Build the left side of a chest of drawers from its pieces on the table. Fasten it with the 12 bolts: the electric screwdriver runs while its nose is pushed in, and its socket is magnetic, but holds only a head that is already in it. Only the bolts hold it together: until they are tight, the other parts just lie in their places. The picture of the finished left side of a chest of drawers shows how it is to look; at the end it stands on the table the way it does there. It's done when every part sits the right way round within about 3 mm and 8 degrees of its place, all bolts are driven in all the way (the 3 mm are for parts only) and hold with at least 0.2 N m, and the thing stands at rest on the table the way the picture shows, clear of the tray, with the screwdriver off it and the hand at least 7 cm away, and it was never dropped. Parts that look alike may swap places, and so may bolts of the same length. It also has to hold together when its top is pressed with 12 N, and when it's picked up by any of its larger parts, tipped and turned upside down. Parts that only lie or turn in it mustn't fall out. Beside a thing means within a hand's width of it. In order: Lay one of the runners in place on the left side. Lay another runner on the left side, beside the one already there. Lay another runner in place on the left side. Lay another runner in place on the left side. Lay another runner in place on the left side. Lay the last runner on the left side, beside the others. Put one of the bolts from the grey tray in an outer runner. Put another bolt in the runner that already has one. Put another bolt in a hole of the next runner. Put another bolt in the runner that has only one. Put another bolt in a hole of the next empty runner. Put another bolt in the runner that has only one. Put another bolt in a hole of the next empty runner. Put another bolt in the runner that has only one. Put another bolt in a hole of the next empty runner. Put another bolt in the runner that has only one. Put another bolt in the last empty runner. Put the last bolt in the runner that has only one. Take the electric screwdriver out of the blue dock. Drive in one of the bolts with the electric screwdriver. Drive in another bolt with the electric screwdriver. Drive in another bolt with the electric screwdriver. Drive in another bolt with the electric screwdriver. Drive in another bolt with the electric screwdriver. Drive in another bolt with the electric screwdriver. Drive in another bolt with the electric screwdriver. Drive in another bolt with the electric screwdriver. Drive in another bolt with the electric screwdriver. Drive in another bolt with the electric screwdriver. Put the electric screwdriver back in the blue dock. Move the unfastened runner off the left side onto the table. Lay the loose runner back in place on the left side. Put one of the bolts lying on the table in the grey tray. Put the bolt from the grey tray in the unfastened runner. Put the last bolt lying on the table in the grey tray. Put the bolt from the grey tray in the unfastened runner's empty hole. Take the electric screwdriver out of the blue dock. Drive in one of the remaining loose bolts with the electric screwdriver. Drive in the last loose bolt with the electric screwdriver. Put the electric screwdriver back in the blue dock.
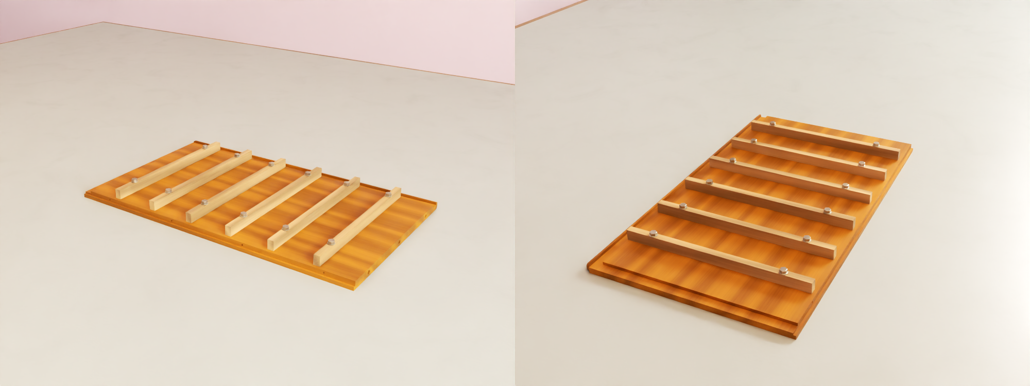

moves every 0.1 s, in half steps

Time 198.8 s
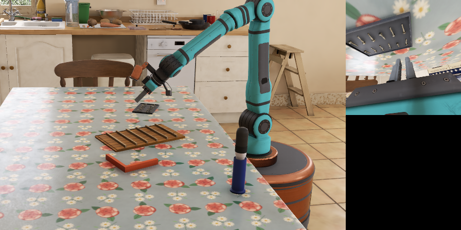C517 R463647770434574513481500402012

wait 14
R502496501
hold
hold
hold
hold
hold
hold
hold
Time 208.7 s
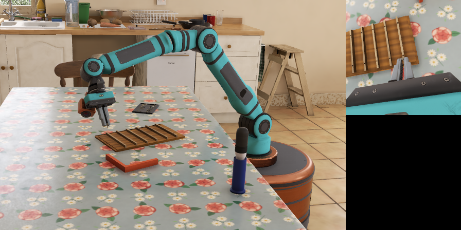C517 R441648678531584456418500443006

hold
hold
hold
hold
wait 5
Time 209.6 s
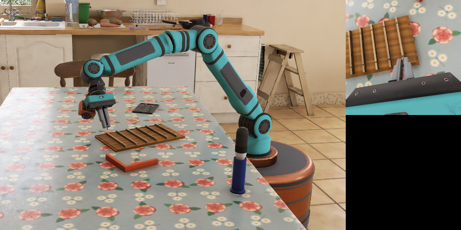C517 R441649677531584455417500444006

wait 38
R505500496
R507504493
R510506488
R512508489
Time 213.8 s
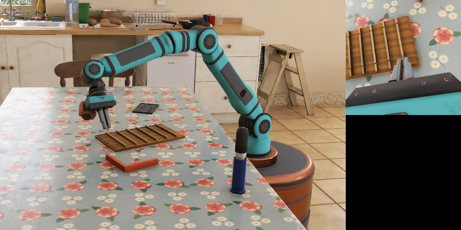C517 R441650676531584455417500444006

R512508489
R510510492
hold
R504504498
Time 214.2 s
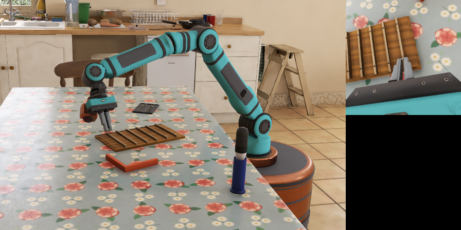C517 R443652675531584455417500444006

hold
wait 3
R502498501
R502502501
R502506501
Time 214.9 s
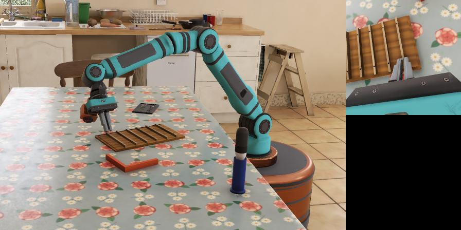C517 R443652675531584455417500444006

R502506501
hold
hold
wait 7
R501498498500500500506
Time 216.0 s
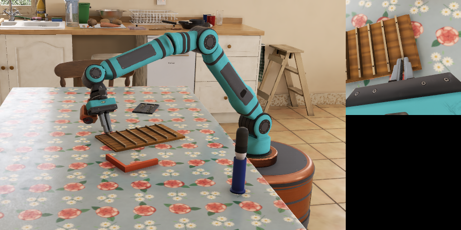C517 R443653675531584455417500444006

hold
hold
R502496501
hold
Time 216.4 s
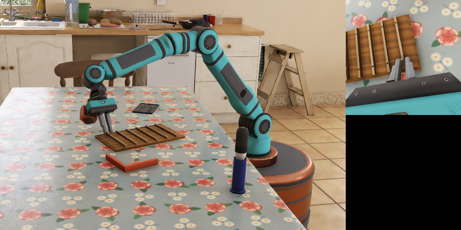C517 R443653675531584455417500444012

hold
hold
hold
hold
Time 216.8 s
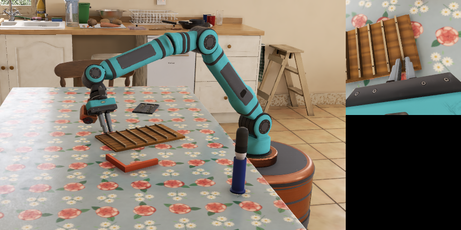C517 R443653675531584455417500444012

hold
hold
hold
hold
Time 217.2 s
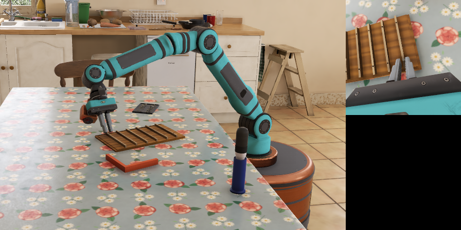C517 R443653675531584455417500444012

hold
hold
hold
hold
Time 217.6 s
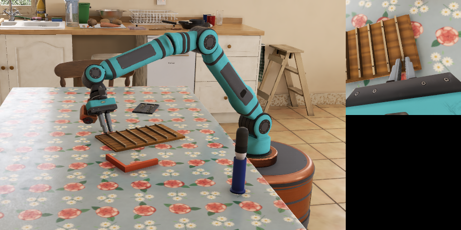C517 R443653675531584455417500444012

hold
hold
hold
hold
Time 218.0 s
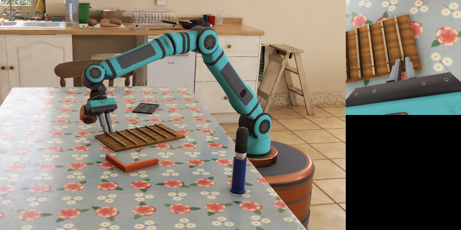C517 R443653675531584455417500444012

hold
hold
hold
hold
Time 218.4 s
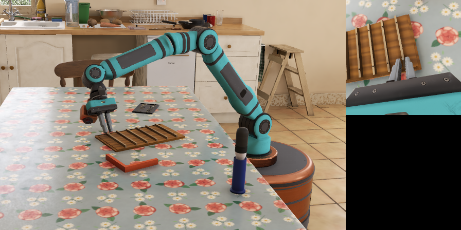C517 R443653675531584455417500444012

hold
hold
hold
hold
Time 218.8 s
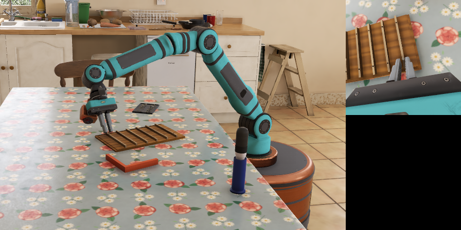C517 R443653675531584455417500444012

hold
hold
hold
hold
